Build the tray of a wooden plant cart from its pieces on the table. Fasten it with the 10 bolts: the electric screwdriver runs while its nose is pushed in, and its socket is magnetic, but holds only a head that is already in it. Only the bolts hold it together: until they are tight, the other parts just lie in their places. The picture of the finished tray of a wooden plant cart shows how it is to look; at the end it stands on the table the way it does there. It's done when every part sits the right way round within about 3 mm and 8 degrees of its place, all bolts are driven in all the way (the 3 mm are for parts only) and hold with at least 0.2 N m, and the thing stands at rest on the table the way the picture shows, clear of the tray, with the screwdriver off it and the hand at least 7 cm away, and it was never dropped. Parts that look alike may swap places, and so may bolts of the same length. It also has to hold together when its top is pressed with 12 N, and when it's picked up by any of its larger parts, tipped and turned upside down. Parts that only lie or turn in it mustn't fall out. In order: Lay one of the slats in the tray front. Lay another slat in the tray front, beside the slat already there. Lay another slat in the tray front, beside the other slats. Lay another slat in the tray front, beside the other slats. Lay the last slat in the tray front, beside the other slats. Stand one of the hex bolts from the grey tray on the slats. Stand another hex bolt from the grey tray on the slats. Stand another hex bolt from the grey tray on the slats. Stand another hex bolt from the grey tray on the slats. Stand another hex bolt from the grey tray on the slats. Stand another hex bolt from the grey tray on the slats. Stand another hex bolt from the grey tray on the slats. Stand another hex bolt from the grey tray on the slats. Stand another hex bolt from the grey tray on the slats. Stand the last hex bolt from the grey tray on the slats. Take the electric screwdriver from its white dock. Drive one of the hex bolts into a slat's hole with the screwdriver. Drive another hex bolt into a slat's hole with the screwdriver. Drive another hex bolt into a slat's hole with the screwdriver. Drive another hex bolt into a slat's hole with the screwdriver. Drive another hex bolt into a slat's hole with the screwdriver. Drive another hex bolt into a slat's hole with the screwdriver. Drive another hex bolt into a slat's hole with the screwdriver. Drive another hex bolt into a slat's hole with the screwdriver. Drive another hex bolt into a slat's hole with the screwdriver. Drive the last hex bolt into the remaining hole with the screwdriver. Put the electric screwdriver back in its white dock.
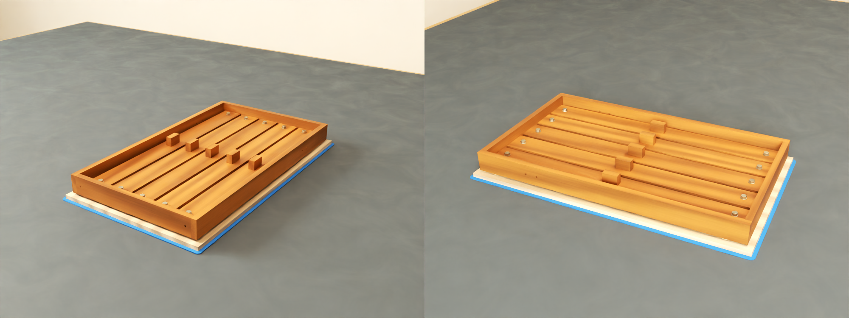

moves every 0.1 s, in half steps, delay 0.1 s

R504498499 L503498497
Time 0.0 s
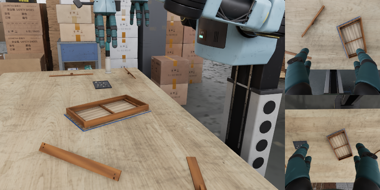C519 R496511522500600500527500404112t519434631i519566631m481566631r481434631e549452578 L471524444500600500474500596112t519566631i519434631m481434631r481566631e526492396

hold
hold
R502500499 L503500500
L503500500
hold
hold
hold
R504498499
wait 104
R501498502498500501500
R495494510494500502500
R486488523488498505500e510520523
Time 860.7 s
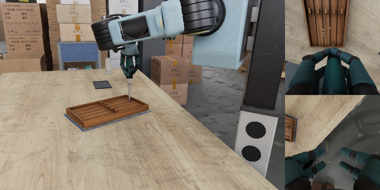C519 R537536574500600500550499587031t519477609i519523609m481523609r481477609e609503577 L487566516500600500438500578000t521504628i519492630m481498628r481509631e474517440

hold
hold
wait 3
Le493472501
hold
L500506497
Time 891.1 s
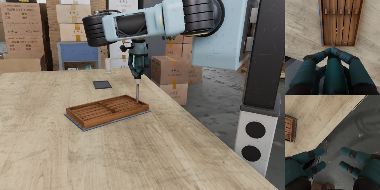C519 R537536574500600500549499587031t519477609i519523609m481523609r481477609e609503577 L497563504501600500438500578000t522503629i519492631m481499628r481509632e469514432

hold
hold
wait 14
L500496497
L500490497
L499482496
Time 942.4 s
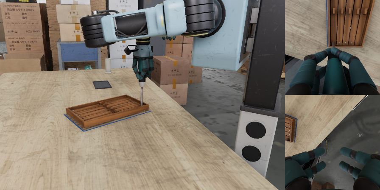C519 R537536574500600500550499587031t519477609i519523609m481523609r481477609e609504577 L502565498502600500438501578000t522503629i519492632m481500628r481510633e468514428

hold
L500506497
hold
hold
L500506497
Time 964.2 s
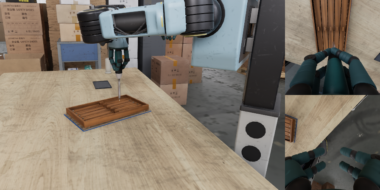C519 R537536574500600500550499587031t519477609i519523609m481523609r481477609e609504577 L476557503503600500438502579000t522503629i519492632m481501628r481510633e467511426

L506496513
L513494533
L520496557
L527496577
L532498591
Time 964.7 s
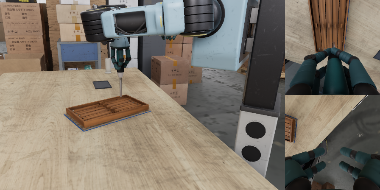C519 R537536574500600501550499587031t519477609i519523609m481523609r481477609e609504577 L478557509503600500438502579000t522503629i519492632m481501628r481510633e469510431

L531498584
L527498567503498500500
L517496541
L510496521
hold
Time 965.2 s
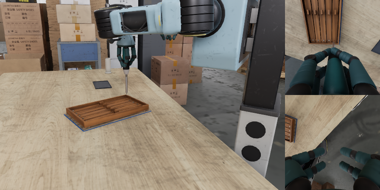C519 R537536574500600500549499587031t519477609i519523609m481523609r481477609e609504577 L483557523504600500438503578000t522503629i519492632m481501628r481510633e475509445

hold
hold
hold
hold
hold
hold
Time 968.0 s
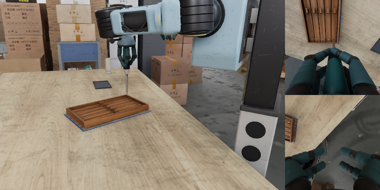C519 R537536574500600500550499587031t519477609i519523609m481523609r481477609e609504577 L483557523503600500437502578000t522503629i519492632m481501628r481510633e476509446

Lr499478489
Lr499478489
Lr499478489
Lr499478489
Lr499478489
Lr499478489
Lr499478489
Lr499478489
Lr499478489
Lr499478489
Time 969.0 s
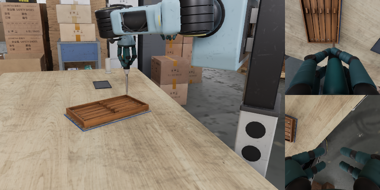C519 R537536574500600500550499587031t519477609i519523609m481523609r481477609e609504577 L483557523503600500437502578000t522503629i519492632m481501628r481510633e476509446

Lr499478489
Lr499478489
Lr499478489
Lr499478489
Lr499478489
Lr499478489
Lr499478489
Lr499478489
L498502494r499478489
L492508491498502501500r499478489
L491514489r499478489
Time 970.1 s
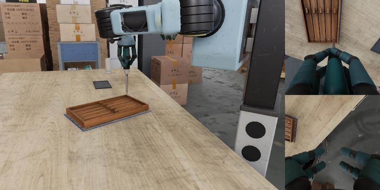C519 R537536574500600500550499587031t519477609i519523609m481523609r481477609e609504577 L483557523503600500437502578000t522503629i519492632m481501628r481510633e476509446

L492518491r499478489
L495518494r499478489
L499514496r499478489
L500510497r499478489
L500506497r499478489
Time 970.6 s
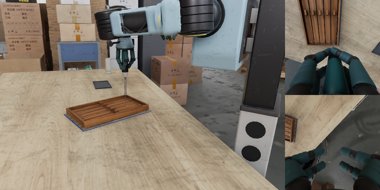C519 R537536574500600500549499587031t519477609i519523609m481523609r481477609e609504577 L482561522503600499438502579000t522503629i519492632m481501628r481510633e476510445

L500504497r499478489
Lr499478489
Lr499478489
Lr499478489
Lr499478489
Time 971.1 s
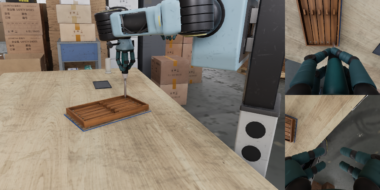C519 R537536574500600500550499587031t519477609i519523609m481523609r481477609e609504577 L482562522503600500438502579000t522503629i519492632m481501628r481510633e476511445

Lr499478489
Lr499478489
Lr499478489
Lr499478489
Lr499478489
Lr499478489
Lr499478489
Lr499478489
Lr499478489
Lr499478489
Lr499478489
L503496497r499478489
Lr499478489
L504496499r499478489
Lr499478489
Lr499478489
Lr499478489
Lr499478489
Lr499478489
Lr499478489
Lr499478489
Lr499478489
Lr499478489
Lr499478489
Lr499478489
Lr499478489
Lr499478489
Lr499478489
Lr499478489
L502502496r499478489
L502506496r499478489
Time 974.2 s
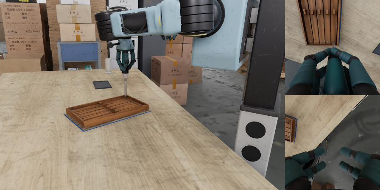C519 R537536574500600500550499587031t519477609i519523609m481523609r481477609e609504577 L482562523503600500438502579000t522503629i519492632m481501628r481510633e476511446

L502510496r499478489
L500510497r499478489
Lr499478489
Lr499478489
L502498496r499478489
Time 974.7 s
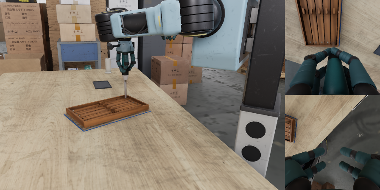C519 R537536574500600500549499587031t519477609i519523609m481523609r481477609e609504577 L482564523503600500438502579000t522503629i519492632m481501628r481510633e476512445

Lr499478489
Lr499478489
Lr498478489
Lr498478489
Lr498478489
Lr498478489
L500502497r498478489
L500504497r498478489
L500508497r498478489
Lr498478489
Lr498478489
L500506497r498478489
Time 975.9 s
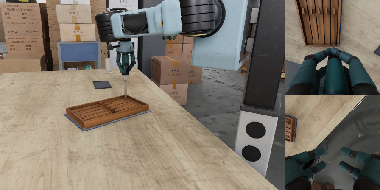C519 R537536574500600500550499587031t519477609i519523609m481523609r481477609e609504577 L482564522503600500438502579000t522502628i519492632m481501628r481510633e476512445

Lr498478489
L502506496r498478489
L502506496r498478489
Lr498478489
L500508497r498478489
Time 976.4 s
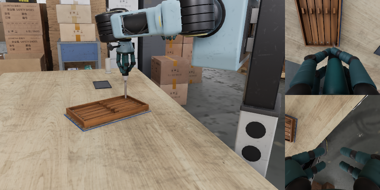C519 R537536574500600500550499587031t519477609i519523609m481523609r481477609e609504577 L482565522503600500438502579000t522502628i519492632m481501628r481510633e476512445

Lr498478489
Lr498478489
Lr498478489
Lr498478489
Lr498478489
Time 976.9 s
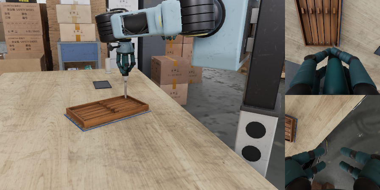C519 R537536574500600500550499587031t519477609i519523609m481523609r481477609e609504577 L482565522503600500438502579000t522502628i519492632m481501628r481510633e476512445

L500506497r498478489
Lr498478489
L502508496r498478489
Lr498478489
Lr498478489
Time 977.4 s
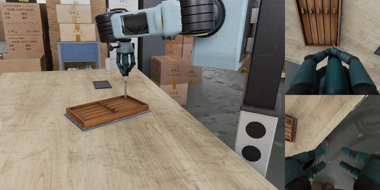C519 R537536574500600500549499587031t519477609i519523609m481523609r481477609e609504577 L482565522503600500438502579000t522502628i519492632m481501628r481510633e476512445

L500506497r498478489
Lr498478489
Lr498478489
Lr498478489
L500508497r498478489
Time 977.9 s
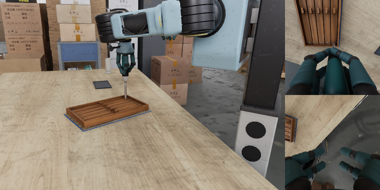C519 R537536574500600500550499587031t519477609i519523609m481523609r481477609e609504577 L482565522503600500438502579000t522502628i519492632m481501628r481510633e476512445

Lr498478489
Lr498478489
Lr498478489
Lr498478489
Lr498478489
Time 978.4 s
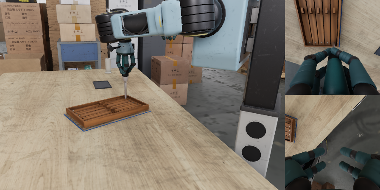C519 R537536574500600500550499587031t519477609i519523609m481523609r481477609e609504577 L482566522503600500438502579000t522502628i519492632m481501628r481510633e476513445

Lr498478489
L503508497r498478489
Lr498478489
Lr498478489
L500506497r498478489
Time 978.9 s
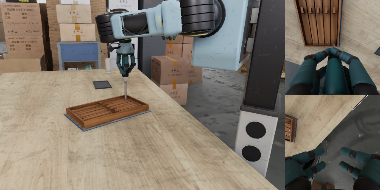C519 R537536574500600500549499587031t519477609i519523609m481523609r481477609e609504577 L482566522503600500438502578000t522502628i519492632m481501628r481510633e476513445

L500506497r498478489
Lr498478489
Lr498478489
L500508497r498478489
Lr498478489
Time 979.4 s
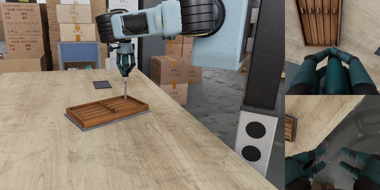C519 R537536574500600500550499587031t519477609i519523609m481523609r481477609e609504577 L482566523503600500438502579000t522502628i519492632m481501628r481510633e476513445

Lr498478489
Lr498478489
L502506496500500500500t497495498m500508495r500475487
hold
hold
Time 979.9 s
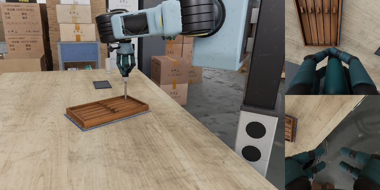C519 R537536574500600500550499587031t519477609i519523609m481523609r481477609e609504577 L482566523503600500438502578000t522502628i519492632m481501628r481510633e476513445

hold
hold
L500506497
hold
Le498478501
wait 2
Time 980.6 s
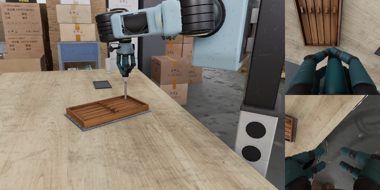C519 R537536574500600500550499587031t519477609i519523609m481523609r481477609e609504577 L482566522503600500438502578000t522502628i519492632m481501627r481510633e476512445

L500500497
L500494497
L500490497
L500486497
L500484497
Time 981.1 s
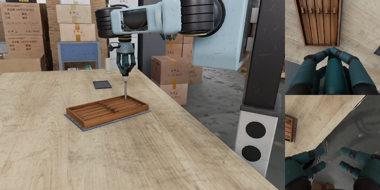C519 R537536574500600500550499587031t519477609i519523609m481523609r481477609e609503577 L482565523503600500438502578000t522502629i519492632m481501627r481510633e476509445

L503482497
L503482497
hold
hold
hold
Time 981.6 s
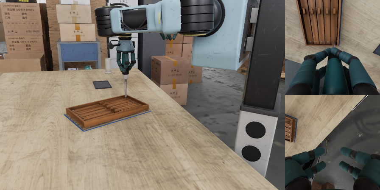C519 R537536574500600500550499587031t519477609i519523609m481523609r481477609e609503577 L482563523503600500438502578000t522502629i519492632m481501628r481510633e475508445

hold
hold
hold
hold
hold
hold
hold
hold
hold
hold
hold
hold
hold
hold
hold
hold
hold
hold
hold
hold
hold
hold
hold
hold
hold
hold
hold
hold
hold
hold
hold
hold
Lr500477488
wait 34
L502496496
L502490496
L502478496
L499458496500496500500
L498438494500490500500
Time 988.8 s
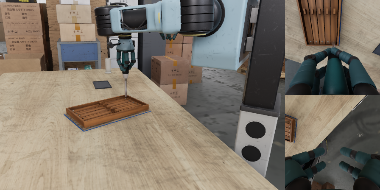C519 R537536574500600500550499587031t519477609i519523609m481523609r481477609e609503577 L482562523503600500438502578000t522502629i519492632m481501628r481510633e475508445

L492412488500478500500
L488394484500466500500
L483386478500456500500
L480392477500452500500
L483412480500458500500
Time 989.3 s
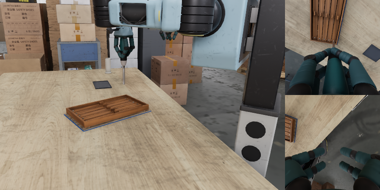C519 R537536574500600500550499587031t519477609i519523609m481523609r481477609e609503577 L480544520503600500424502565000t522502629i519492632m481501628r481510633e474501444

L485436486500468500500
L492462491500480500500
hold
hold
hold
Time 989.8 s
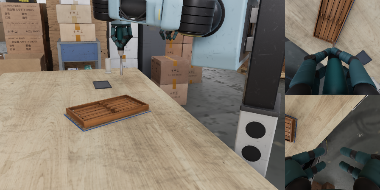C519 R537536574500600500550499587031t519477609i519523609m481523609r481477609e609503577 L477535519503600501414502551000t522502629i519492632m481501628r481510633e474495442

hold
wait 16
B501499500
B503497500
B507492500
B513487500
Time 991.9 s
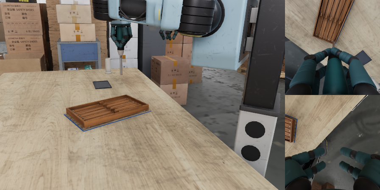C519 R536536574500600501550499587031t519477609i519523609m481523609r481477609e609503578 L477534519503600501414502551000t522502629i519492632m481501628r481510633e474495443

L501498502 B518481500
B523476500
B528472500
B532468500
B535463500
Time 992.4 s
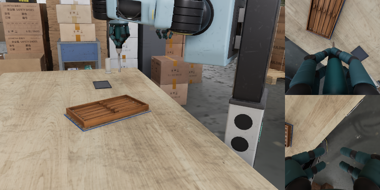C519 R532536590500600501550499587031t519477609i519523609m481523609r481477609e606503592 L473534536503600501414502551000t522502629i519492632m481501628r481510633e470495457

B539459500
B543456500
B545454500
B548451500
B550449500
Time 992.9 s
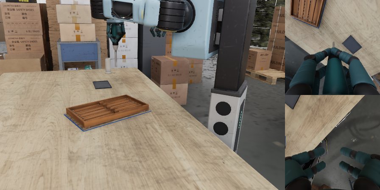C519 R525536621500600500550499587031t519477609i519523609m481523609r481477609e599503621 L466535566503600501414502551000t522502629i519492632m481501628r481510633e463495486

B551447500
B552446500
B553446500
B553446500
B552446501
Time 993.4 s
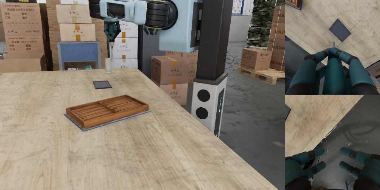C519 R516536659500600500550499587031t519477609i519523609m481523609r481477609e589503658 L457534604503600501414502551000t522502629i519492632m481501628r481510633e454495524

B551447501
B549449500
B547451500
B545453500
B543456500
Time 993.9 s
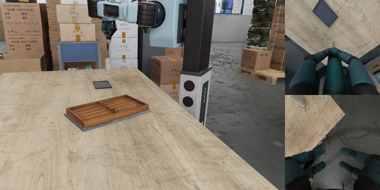C519 R507536695500600500549499587031t519477609i519523609m481523609r481477609e580503695 L448535640503600501414502551000t522502629i519492632m481501628r481510633e445495560

B539460500
B535464500
B531468500
B527472500
B522477500
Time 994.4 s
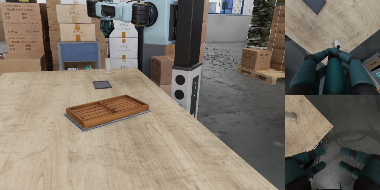C519 R500536721500600500549499587031t519477609i519523609m481523609r481477609e574503723 L441535666503600501414502551000t522502629i519492632m481501628r481510633e438495587

B518482500
B513487500
B508492500
hold
hold
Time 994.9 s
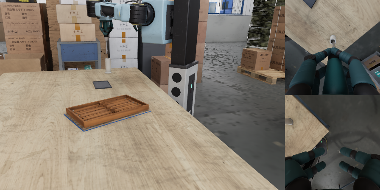C519 R498536731501600500549499587031t519477609i519523609m481523609r481477609e571503735 L439535676503600501414502551000t522502629i519492632m481501628r481510633e435495599

hold
hold
hold
hold
hold
